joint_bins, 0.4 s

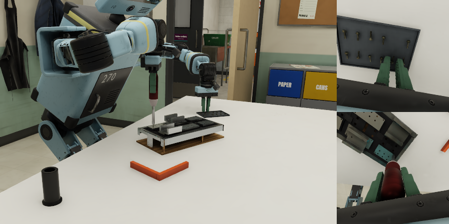R joints 123 43 -76 130 -78 100 68, 372 -158 218, 0 1 -100, 33 -94 -1, 34. L joints 102 73 -89 117 -102 78 -7, 424 370 27, 0 0 -100, -79 -62 0, 12. Torso joints 370. Base. Camera 851 -1163 422, -37 89 -25, 92 39 2

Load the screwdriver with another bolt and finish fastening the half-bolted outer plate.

127 127 126 128 126 128 128 1 125 123 127 124 125 125 123 29 128 128 128 128
